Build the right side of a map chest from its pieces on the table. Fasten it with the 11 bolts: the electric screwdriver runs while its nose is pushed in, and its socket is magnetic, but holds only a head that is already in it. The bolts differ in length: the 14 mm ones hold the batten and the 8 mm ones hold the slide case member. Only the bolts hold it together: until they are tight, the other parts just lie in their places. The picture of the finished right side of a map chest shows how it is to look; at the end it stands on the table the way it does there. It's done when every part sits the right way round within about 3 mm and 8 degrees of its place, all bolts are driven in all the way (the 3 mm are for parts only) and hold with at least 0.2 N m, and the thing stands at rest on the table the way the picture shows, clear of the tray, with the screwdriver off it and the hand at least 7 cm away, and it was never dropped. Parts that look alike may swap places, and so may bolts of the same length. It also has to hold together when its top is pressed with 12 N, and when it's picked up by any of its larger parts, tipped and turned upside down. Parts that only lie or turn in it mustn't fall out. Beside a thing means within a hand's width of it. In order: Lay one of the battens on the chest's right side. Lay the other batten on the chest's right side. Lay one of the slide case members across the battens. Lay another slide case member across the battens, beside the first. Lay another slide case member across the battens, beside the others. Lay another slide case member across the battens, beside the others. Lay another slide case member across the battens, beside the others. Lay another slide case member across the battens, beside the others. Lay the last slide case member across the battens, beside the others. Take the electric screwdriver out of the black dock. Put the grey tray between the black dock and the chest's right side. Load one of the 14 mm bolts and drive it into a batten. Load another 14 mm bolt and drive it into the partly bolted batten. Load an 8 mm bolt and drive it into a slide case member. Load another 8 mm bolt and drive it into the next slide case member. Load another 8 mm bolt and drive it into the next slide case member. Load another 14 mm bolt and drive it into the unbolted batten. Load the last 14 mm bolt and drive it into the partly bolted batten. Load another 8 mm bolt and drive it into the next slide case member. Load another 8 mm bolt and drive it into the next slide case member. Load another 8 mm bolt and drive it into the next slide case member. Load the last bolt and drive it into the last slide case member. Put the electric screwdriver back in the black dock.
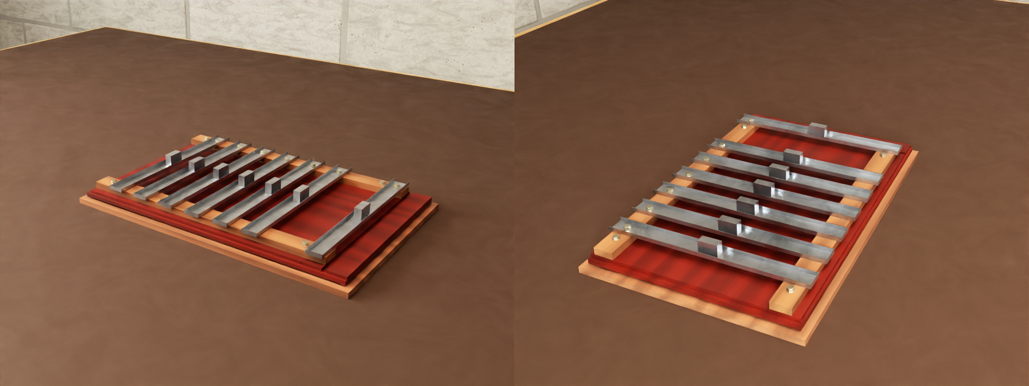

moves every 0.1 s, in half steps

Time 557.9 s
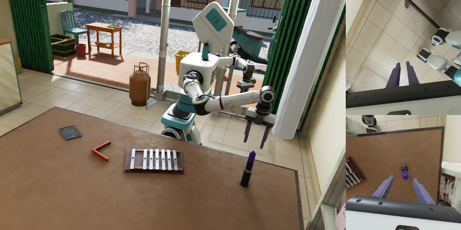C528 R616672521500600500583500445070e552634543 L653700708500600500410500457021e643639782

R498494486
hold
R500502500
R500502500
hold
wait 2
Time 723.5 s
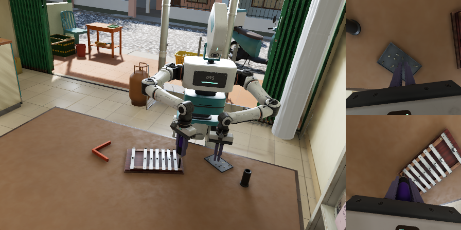C528 R532703535501600504434498575030e483636592 L588729562500600499401501513009e657651588

R510504499505500509500
R514504507496500514500
R509504513489500509500
R500504516486500499500
R489504515488500489500
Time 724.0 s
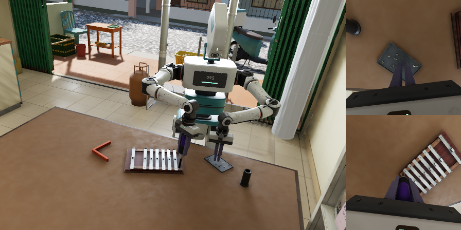C528 R533703537495600495434501575030e484635592 L588729562500600499401500513009e657651588

R484502509496500483500
R483502499506500482500
R489502491514500488500
R499502487516498500500
R508502493511498509500
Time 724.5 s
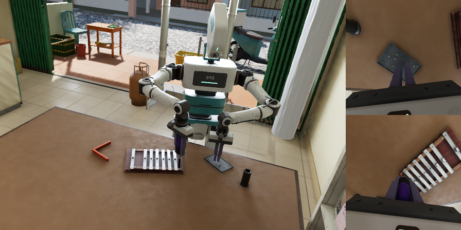C528 R531703535505600502434501575030e479637593 L588729562500600499401501513009e657651588

R510502502501500510500
R508502506495500507500
R502502506497500503500
hold
hold
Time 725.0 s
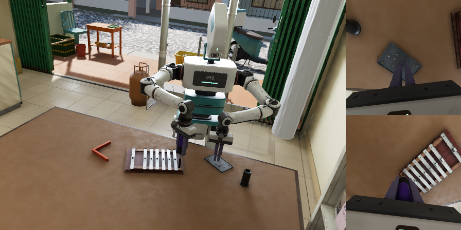C528 R532703536500600500434500575030e482636592 L588729562500600499401501513009e657651588

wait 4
R500506503
R500510503
R498514504
hold
R500510503
